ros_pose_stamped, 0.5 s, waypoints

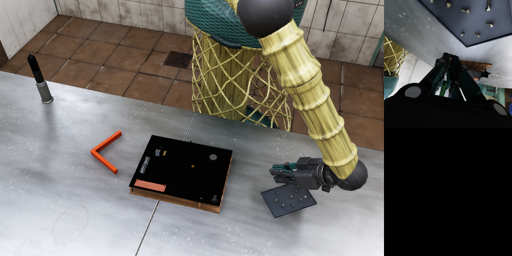R 577 -421 843, -74 -20 -64, 26 -97 0, 7. Base. Camera 959 -1036 1762, -55 41 -73, 60 80 0
pose: {position: {x: 0.5773, y: -0.4208, z: 0.8426}, orientation: {x: 0.899, y: 0.119, z: -0.418, w: 0.057}}
gripper: {position: 0.0066}
base: {forward: 0.0000, left: 0.0000, turn_left: 0.000}

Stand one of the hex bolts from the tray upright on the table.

pose: {position: {x: 0.5512, y: -0.4483, z: 0.8414}, orientation: {x: 0.964, y: 0.079, z: -0.252, w: 0.018}}
gripper: {position: 0.0076}
